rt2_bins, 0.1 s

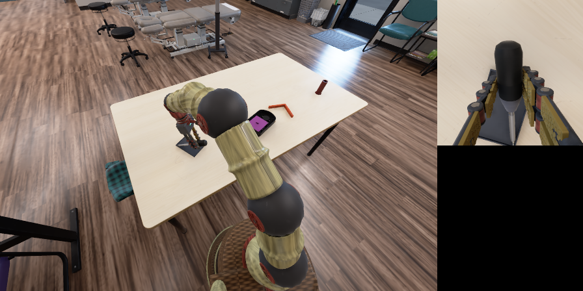R 599 232 76, -11 -26 -96, -92 40 0, 36. Base. Camera 51 186 793, 58 -8 -81, -13 -99 0

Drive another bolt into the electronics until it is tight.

0 127 126 126 133 126 128 255 128 128 128
